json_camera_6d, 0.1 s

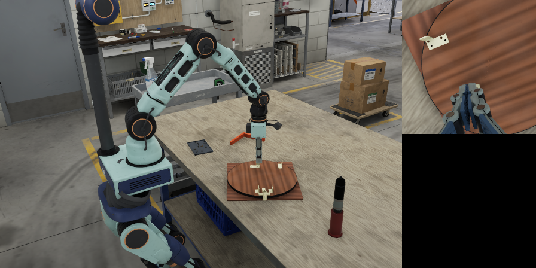R 253 108 1666, 7 91 42, -16 42 -89, 0. Base. Camera 1635, -6 -91 -41
{"arm": {"position": [0.253, 0.108, 1.666], "rotation": [0.984, 0.007, -0.177, -0.163, 0.423, -0.891], "gripper": 0.000}, "base": [0.000, 0.000, 0.000]}

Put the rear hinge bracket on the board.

{"arm": {"position": [0.246, 0.104, 1.670], "rotation": [0.998, -0.055, -0.032, -0.006, 0.420, -0.908], "gripper": 0.000}, "base": [0.000, 0.000, 0.000]}
